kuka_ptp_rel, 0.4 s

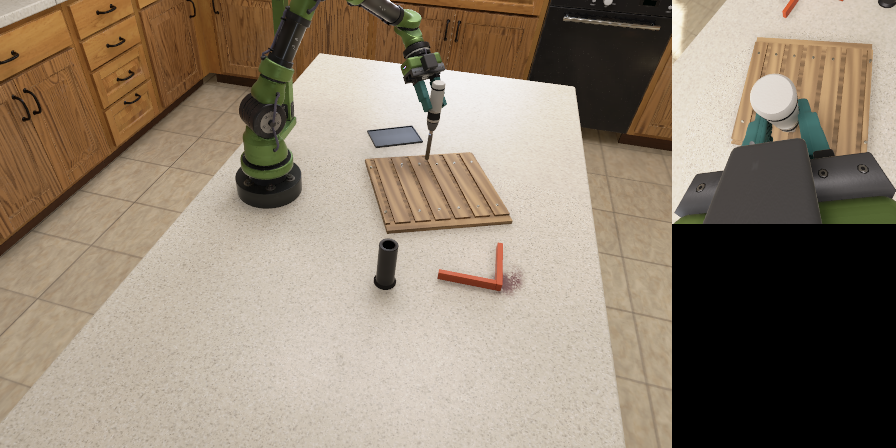R joints -50 23 1 99 -74 88 94, 374 216 198, 49 -53 -69, -74 -68 0, 33. Camera 465 -931 772, -22 72 -66, 95 30 1

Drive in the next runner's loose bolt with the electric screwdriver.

PTP_REL {A1 -0.35, A2 -4.36, A3 1.30, A4 7.93, A5 -1.03, A6 -6.11, A7 2.88}
GRIP(23.3)
